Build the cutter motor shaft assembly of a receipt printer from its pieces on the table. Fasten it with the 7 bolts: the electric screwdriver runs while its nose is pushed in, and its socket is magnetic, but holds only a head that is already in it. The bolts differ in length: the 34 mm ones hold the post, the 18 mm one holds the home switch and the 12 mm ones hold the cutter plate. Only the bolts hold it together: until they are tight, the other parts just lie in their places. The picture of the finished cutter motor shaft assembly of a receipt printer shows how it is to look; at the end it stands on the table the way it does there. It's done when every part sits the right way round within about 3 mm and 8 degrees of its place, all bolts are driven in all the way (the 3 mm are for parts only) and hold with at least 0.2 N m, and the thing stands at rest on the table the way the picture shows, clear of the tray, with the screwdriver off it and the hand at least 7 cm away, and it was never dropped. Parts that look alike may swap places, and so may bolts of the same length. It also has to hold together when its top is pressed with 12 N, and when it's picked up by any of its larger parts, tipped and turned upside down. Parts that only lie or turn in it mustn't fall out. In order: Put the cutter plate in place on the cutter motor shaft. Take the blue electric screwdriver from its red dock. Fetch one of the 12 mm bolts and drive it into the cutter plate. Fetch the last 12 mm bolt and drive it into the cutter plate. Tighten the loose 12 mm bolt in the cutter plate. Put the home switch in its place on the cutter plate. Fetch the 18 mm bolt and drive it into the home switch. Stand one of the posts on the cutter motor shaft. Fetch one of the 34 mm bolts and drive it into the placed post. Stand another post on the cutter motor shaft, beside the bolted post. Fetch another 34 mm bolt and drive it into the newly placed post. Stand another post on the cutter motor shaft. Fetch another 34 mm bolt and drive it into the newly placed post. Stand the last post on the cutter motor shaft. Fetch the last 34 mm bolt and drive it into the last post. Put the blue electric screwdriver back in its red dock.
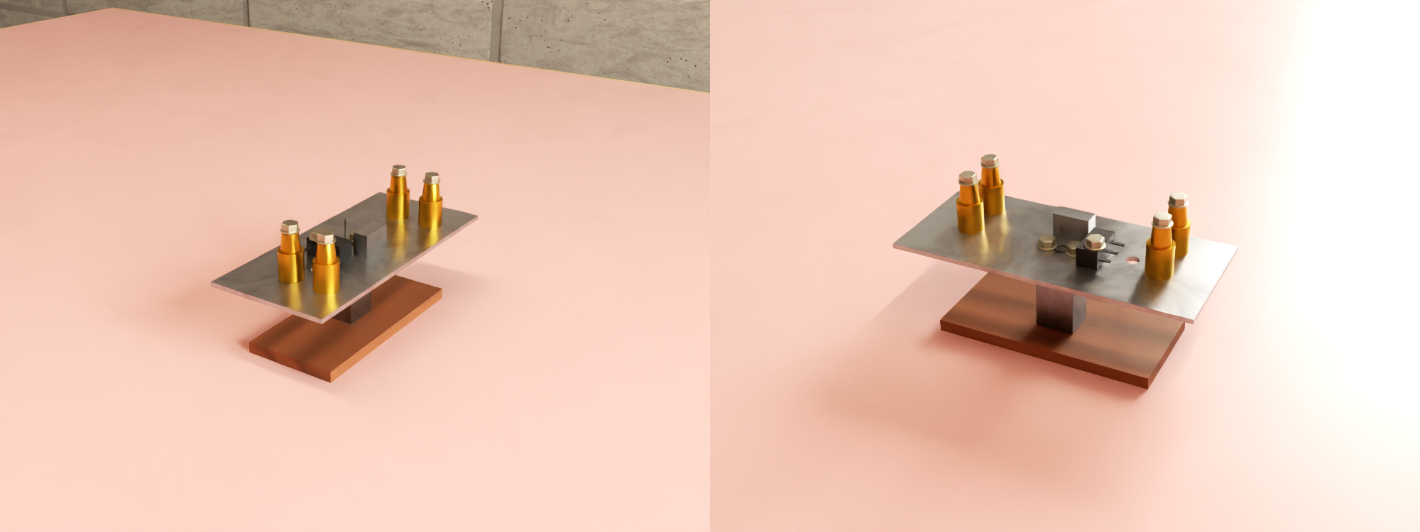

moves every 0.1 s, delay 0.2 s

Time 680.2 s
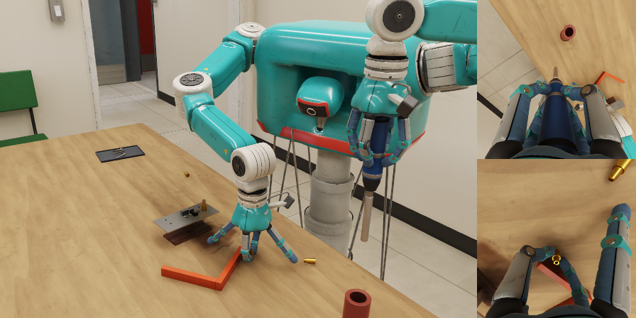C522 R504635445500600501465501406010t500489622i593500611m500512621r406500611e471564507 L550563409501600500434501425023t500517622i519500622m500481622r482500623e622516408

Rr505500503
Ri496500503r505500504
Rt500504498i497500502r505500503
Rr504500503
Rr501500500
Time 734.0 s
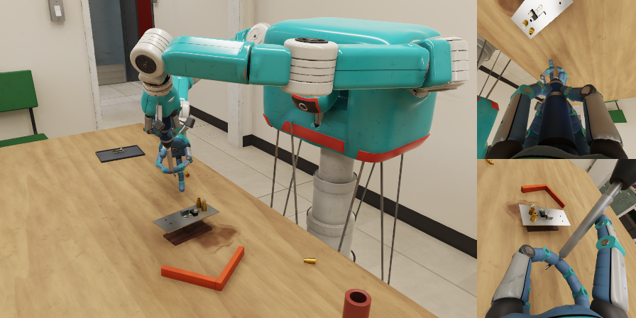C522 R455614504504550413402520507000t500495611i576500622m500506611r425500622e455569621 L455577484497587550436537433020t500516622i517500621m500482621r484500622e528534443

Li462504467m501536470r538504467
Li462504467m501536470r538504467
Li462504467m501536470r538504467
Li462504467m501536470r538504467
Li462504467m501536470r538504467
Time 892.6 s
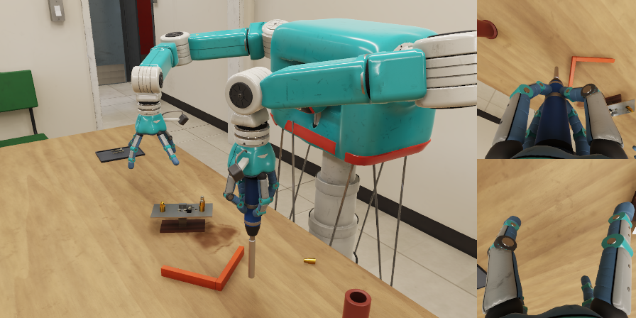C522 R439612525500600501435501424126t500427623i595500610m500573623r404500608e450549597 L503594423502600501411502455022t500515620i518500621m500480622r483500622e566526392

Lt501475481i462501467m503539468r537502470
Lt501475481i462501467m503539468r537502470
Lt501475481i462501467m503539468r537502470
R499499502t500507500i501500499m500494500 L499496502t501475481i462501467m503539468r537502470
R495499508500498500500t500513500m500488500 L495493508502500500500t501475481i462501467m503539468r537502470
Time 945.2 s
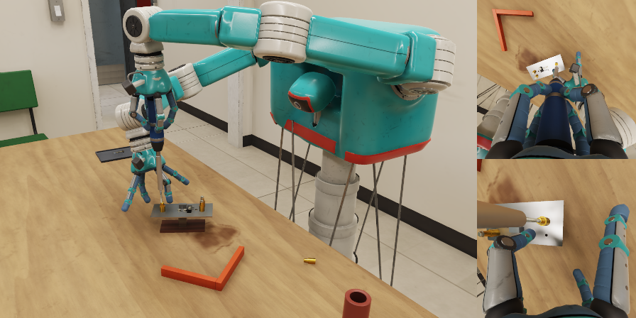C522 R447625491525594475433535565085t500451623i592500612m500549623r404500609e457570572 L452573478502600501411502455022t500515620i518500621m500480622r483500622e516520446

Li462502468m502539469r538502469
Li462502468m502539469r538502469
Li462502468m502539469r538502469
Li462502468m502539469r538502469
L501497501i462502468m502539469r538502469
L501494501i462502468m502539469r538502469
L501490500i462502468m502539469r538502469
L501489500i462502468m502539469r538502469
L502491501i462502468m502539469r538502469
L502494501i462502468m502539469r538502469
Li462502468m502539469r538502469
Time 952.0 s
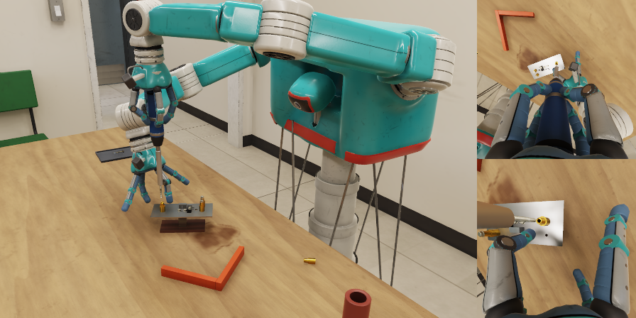C522 R447625491525594475433535565085t500451623i592500612m500549623r404500609e457570572 L452571478502600501411502455022t500515620i518500621m500480622r483500622e516519446

L502501500i462502468m502539469r538502469
L501500500i462502468m502539469r538502469
L501500500i462502468m502539469r538502469
L501500500i462502468m502539469r538502469
L501500500i462502468m502539469r538502469
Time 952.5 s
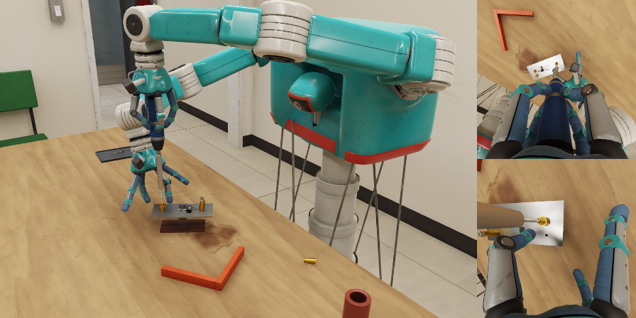C522 R447625491525594475433535565085t500451623i592500612m500549623r404500609e457570572 L452573478502600501411502455022t500515620i518500621m500480622r483500622e516520446

L501501501i462502468m502539469r538502469
L501502501i462502468m502539469r538502469
L501503501i462502468m502539469r538502469
L502503501i462502468m502539469r538502469
L502503501i462502468m502539469r538502469
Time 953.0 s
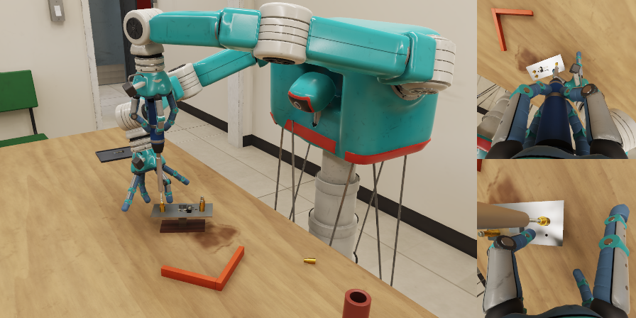C522 R447625491525594475433535565085t500451623i592500612m500549623r404500609e457570572 L452575478502600501411502455022t500515620i518500621m500480622r483500622e516521445

L501502500i462502468m502539469r538502469
L501502500i462502468m502539469r538502469
L501503500i462502468m502539469r538502469
L501503500i462502468m502539469r538502469
L501501501i462502468m502539469r538502469
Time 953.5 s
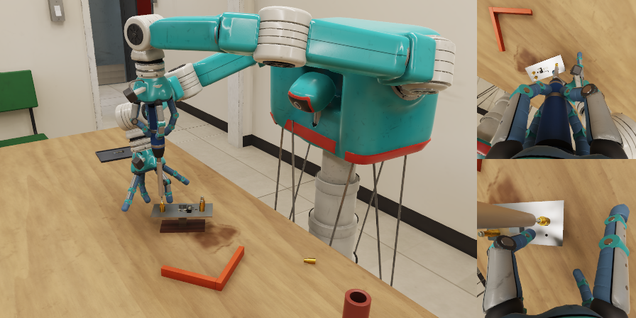C522 R447625491525594475433535565085t500451623i592500612m500549623r404500609e457570572 L452577478502600501411502455022t500515620i518500621m500480622r483500622e516522445

L501500501i462502468m502539469r538502469
L501500500i462502468m502539469r538502469
Li462502468m502539469r538502469
L501499500i462502468m502539469r538502469
L501499501i462502468m502539469r538502469
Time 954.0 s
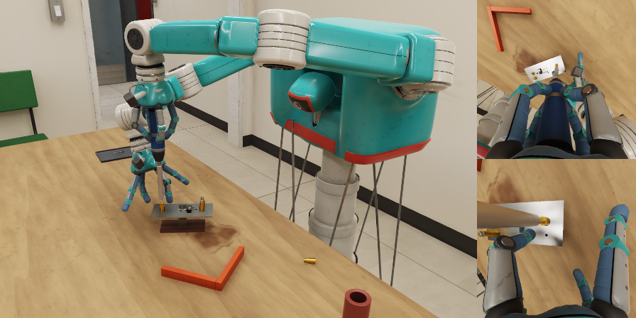C522 R447625491525594475433535565085t500451623i592500612m500549623r404500609e457570572 L452580478502600501411502455022t500515620i518500621m500480622r483500622e516523445

L501499501i462502468m502539469r538502469
L501499500i462502468m502539469r538502469
L501500500i462502468m502539469r538502469
L501498501i462502468m502539469r538502469
Li462502468m502539469r538502469
Li462502468m502539469r538502469
Li462502468m502539469r538502469
L501498500i462502468m502539469r538502469
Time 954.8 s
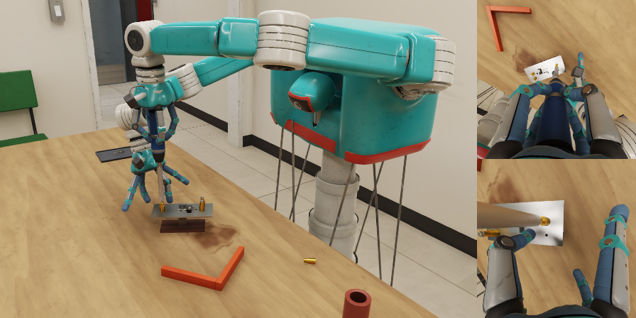C522 R447625491525594475433535565085t500451623i592500612m500549623r404500609e457570572 L452580478502600501411502455022t500515620i518500621m500480622r483500622e516523445

Li462502468m502539469r538502469
Li462502468m502539469r538502469
Li462502468m502539469r538502469
Li462502468m502539469r538502469
Li462502468m502539469r538502469
Li462502468m502539469r538502469
Li462502468m502539469r538502469
Li462502468m502539469r538502469
Li462502468m502539469r538502469
Li462502468m502539469r538502469
Li462502468m502539469r538502469
L501501501i462502468m502539469r538502469
L501502501i462502468m502539469r538502469
L501504500i462502468m502539469r538502469
Li462502468m502539469r538502469
L501503500i462502468m502539469r538502469
L501503501i462502468m502539469r538502469
L501504501i462502468m502539469r538502469
Li462502468m502539469r538502469
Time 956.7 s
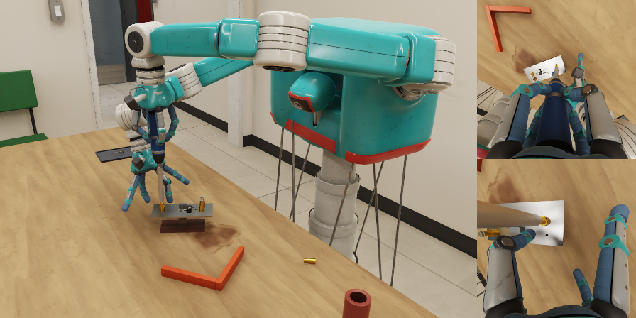C522 R447625491525594475433535565085t500451623i592500612m500549623r404500609e457570572 L452581478502600501411502455022t500515620i518500621m500480622r483500622e516524445

L501504500i462502468m502539469r538502469
Li462502468m502539469r538502469
Li462502468m502539469r538502469
Li462502468m502539469r538502469
L501504500i462502468m502539469r538502469
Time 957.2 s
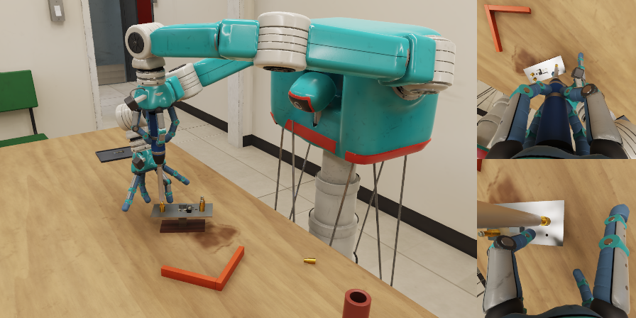C522 R447626491525594475433535565085t500451623i592500612m500549623r404500609e457570572 L452581478502600501411502455022t500515620i518500621m500480622r483500622e516524445

Li462502468m502539469r538502469
Li462502468m502539469r538502469
Li462502468m502539469r538502469
Li462502468m502539469r538502469
Li462502468m502539469r538502469
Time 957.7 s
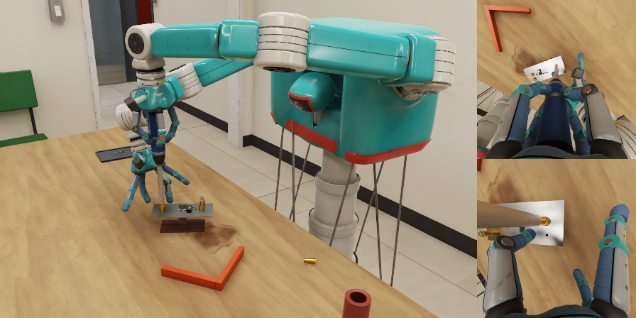C522 R447626491525594475433535565085t500451623i592500612m500549623r404500609e457570572 L452582478502600501411502455022t500515620i518500621m500480622r483500622e516524444

Li462502468m502539469r538502469
L500504501i462502468m502539469r538502469
L501507501i462502468m502539469r538502469
L501509500i462502468m502539469r538502469
L501510500i462502468m502539469r538502469
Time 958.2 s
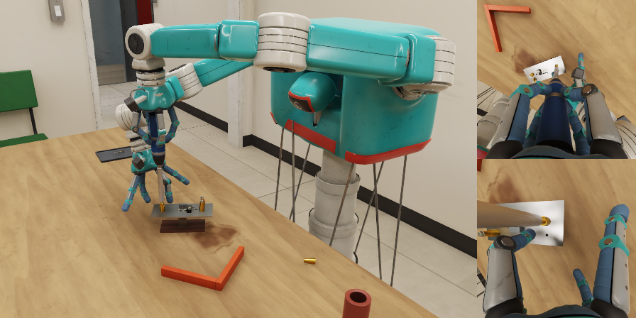C522 R447625491525594475433535565085t500451623i592500612m500549623r404500609e457570572 L452582478502600501411502455022t500515620i518500621m500480622r483500622e516524445

L500511500t500476483i462500469m500539468r539500466
L500512500
L501512500
L501513500
hold
